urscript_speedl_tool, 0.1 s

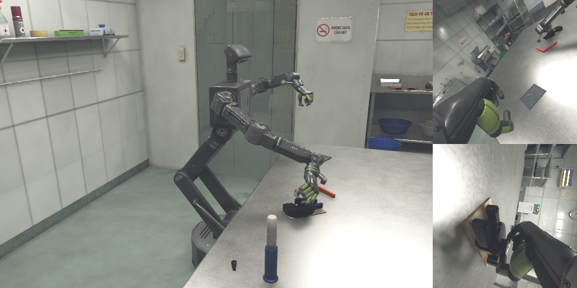R 333 703 1396, -75 60 -28, 34 -2 -94, 13, tips 17 27 107, 17 66 108, 6 45 62, -10 43 56, -22 42 51. L 545 462 2223, 10 98 -18, -47 21 86, 16, tips 17 -25 106, 17 -69 107, 6 -43 74, -10 -40 66, -21 -39 59. Base. Camera 749, -1 30 95, 100 2 0

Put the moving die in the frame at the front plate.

speedl(in_tool([-0.005, 0.006, 0.015, 0.00, 0.00, 0.00]), a=5) # right
rq_move(255) # right
set_thumb([0.000, 0.000, 0.000]) # right
set_index([0.000, 0.000, 0.000]) # right
set_middle([0.000, 0.000, 0.000]) # right
set_ring([0.000, 0.000, 0.000]) # right
set_little([0.000, 0.000, 0.000]) # right
speedl(in_tool([0.000, 0.000, 0.000, 0.00, 0.00, 0.00]), a=5) # left
rq_move(213) # left
set_thumb([0.000, 0.000, 0.000]) # left
set_index([0.000, 0.000, 0.000]) # left
set_middle([0.000, 0.000, 0.000]) # left
set_ring([0.000, 0.000, 0.000]) # left
set_little([0.000, 0.000, 0.000]) # left
set_base([0.000, 0.000, 0.00])
